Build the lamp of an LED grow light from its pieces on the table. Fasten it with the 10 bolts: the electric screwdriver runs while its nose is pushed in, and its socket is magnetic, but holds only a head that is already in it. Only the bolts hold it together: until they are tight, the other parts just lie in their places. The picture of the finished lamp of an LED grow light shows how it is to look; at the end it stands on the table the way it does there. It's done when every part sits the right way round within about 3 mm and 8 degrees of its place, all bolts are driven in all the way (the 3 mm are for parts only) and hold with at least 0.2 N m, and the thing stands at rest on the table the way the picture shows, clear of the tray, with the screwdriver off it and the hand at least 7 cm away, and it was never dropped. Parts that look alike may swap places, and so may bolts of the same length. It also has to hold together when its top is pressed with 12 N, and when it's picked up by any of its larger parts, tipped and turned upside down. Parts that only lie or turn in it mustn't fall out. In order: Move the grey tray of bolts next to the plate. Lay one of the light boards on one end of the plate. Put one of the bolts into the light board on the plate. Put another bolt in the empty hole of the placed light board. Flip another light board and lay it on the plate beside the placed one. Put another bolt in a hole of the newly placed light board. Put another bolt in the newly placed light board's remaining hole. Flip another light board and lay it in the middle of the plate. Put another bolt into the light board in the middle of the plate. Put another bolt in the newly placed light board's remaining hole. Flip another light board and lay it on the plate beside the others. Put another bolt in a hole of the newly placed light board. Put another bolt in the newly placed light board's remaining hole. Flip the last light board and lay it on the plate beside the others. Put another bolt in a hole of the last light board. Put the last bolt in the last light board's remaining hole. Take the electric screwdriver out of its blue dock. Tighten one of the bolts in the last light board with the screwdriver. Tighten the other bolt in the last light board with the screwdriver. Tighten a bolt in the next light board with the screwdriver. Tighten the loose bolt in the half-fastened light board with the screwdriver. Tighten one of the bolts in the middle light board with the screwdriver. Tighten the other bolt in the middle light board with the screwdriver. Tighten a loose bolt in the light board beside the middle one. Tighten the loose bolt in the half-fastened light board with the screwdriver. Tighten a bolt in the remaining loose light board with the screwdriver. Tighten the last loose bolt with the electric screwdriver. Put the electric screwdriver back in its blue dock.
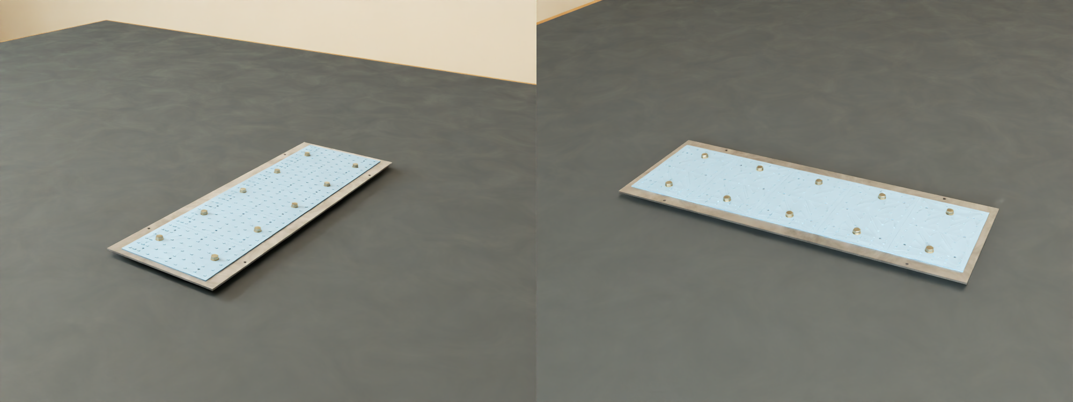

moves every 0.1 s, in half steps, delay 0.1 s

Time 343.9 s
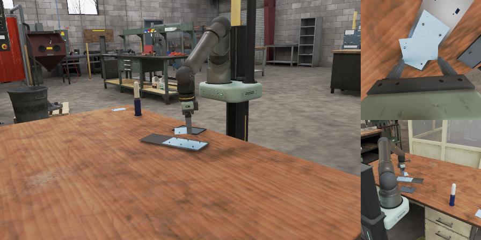C515 R506595560506600503484498599089e546486622

R459490545503434493500
R455492555507436490500e457490514
R447494562513438486500
R438494569518440484500
R431492575523442482500
